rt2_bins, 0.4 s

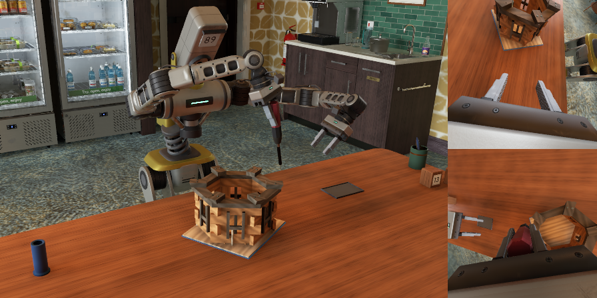R 511 65 388, 26 30 -92, 36 -91 -20, 30. L 444 328 225, -11 -66 -74, -99 3 11, 60. Base. Camera 1688 -857 827, -80 49 -34, 52 85 1

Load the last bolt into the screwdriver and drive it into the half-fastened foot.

0 142 125 128 92 126 112 255 128 132 129 128 128 128 117 128 128 128
